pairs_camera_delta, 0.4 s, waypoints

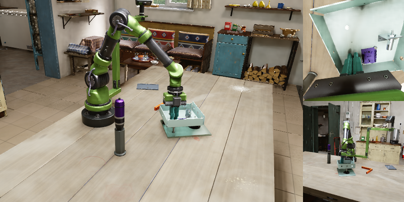R 101 83 1113, -1 95 30, 98 -4 18, 6. Camera 1361, 4 -91 -41

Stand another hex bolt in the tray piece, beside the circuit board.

position x=+0 y=-2 z=+0 rotation rx=-2.5 ry=+0.2 rz=-0.8 grip=+15
